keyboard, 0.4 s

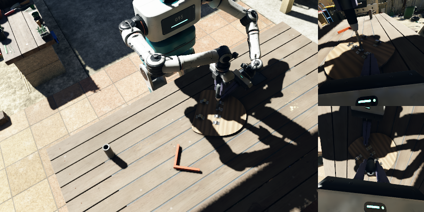R 187 1105 852, 0 100 0, 51 0 -86, 31. L 225 1259 923, -77 44 -46, -51 0 86, 2. Base. Camera 1287, -10 81 57, 99 12 0

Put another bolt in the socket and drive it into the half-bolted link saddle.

R> d6 r49 w11 e20 x10 L> r6 w1 k2 j3 x2
